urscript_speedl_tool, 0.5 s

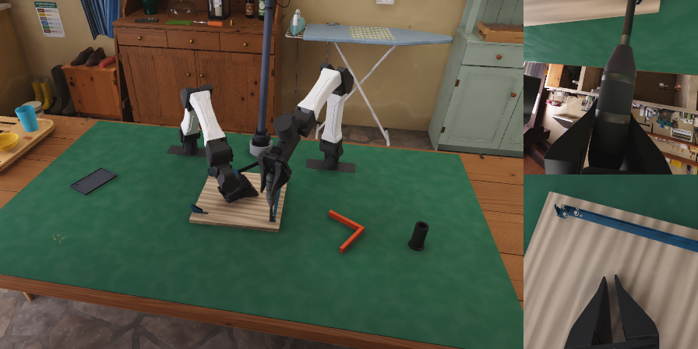R -21 886 1134, 47 86 18, 34 1 -94, 12. L 20 761 980, -48 50 -72, 83 0 -55, 35. Camera 916, 0 58 82, 100 0 0

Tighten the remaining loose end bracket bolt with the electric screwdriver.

speedl(in_tool([0.000, 0.000, 0.000, 0.00, 0.00, 0.00]), a=5) # right
rq_move(212) # right
speedl(in_tool([-0.013, 0.003, -0.004, -0.10, -0.02, -0.06]), a=5) # left
rq_move(171) # left
